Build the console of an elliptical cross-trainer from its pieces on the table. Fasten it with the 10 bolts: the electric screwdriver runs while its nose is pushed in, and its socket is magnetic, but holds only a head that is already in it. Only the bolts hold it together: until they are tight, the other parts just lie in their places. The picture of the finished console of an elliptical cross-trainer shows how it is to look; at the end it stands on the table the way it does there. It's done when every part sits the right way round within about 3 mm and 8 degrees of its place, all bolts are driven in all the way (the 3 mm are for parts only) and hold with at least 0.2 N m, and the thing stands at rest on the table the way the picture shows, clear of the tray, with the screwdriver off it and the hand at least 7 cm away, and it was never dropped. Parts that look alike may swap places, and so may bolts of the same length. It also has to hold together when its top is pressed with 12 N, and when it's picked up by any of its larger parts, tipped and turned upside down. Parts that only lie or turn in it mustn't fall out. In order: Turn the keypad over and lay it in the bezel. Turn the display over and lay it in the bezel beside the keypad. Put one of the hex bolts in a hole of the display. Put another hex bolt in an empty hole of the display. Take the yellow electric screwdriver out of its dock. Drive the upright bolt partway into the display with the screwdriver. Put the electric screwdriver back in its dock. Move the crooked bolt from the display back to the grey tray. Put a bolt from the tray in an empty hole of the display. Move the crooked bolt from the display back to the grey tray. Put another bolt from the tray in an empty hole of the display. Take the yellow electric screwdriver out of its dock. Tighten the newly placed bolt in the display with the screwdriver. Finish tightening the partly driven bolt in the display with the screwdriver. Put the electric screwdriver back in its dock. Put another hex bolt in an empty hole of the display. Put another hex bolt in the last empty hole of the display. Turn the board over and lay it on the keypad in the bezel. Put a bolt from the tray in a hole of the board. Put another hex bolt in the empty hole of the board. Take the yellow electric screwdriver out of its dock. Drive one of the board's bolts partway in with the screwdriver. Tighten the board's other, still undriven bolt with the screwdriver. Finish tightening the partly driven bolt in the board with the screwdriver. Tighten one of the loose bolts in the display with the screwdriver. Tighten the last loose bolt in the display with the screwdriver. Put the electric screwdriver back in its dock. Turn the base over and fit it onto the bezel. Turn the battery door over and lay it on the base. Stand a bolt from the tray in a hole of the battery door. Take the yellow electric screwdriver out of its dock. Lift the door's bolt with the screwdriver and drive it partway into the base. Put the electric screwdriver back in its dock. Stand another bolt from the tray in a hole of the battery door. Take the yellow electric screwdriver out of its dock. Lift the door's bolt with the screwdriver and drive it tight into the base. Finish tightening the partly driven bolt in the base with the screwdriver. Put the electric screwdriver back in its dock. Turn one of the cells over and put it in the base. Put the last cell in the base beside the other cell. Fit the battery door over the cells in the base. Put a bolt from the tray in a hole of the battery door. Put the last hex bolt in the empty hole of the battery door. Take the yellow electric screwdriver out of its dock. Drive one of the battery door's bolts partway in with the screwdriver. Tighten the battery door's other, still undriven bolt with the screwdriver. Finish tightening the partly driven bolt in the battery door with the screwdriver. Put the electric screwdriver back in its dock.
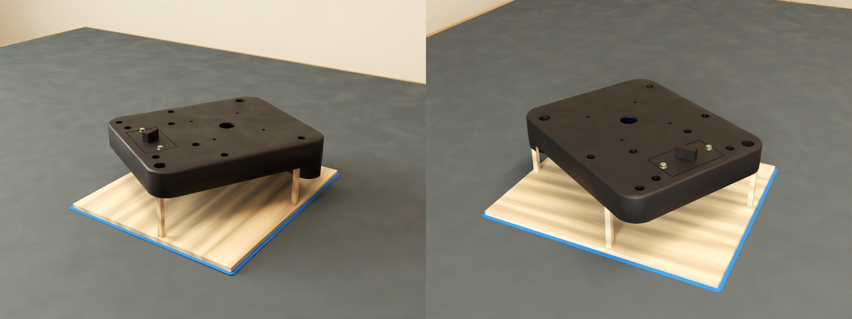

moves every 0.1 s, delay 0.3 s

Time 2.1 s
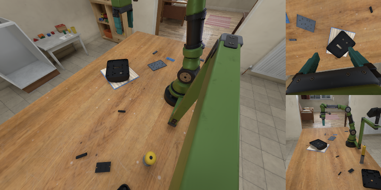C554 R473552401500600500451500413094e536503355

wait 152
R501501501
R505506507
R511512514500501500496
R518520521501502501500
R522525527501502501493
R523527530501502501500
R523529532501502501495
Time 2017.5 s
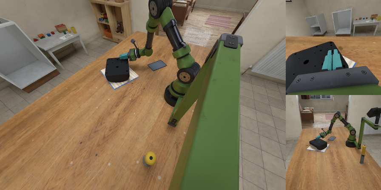C554 R452607421405528511512500599006e515522379

R499501500
R500501500
hold
hold
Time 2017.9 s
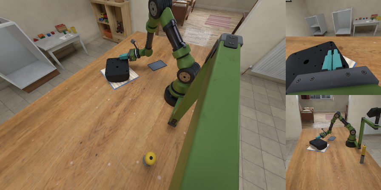C554 R452607421405528511512500599006e515522379

hold
hold
R499501500
hold
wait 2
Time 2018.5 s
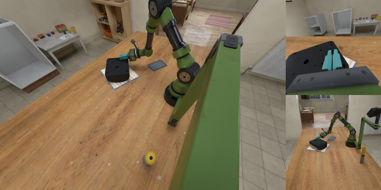C554 R452607421405528511512500599006e515522379

hold
hold
hold
hold
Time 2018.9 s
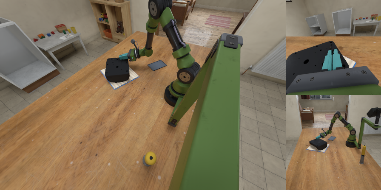C554 R452607421405528511512500599006e515522379

hold
hold
hold
hold
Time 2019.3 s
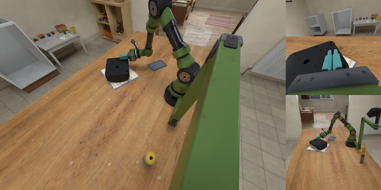C554 R452607421405528511512500599006e515522379

hold
hold
R499501500500500500514
R499501500500500500508
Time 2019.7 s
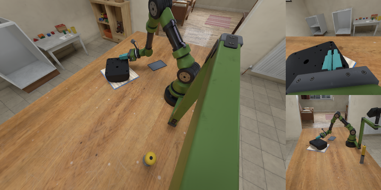C554 R452607421405528511512500599006e515522379

hold
hold
hold
hold
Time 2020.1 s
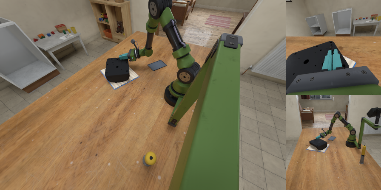C554 R452607421405528511512500599006e515522379

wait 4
R500500500500500500504
R500497500
R500493501500500500509
R500492501
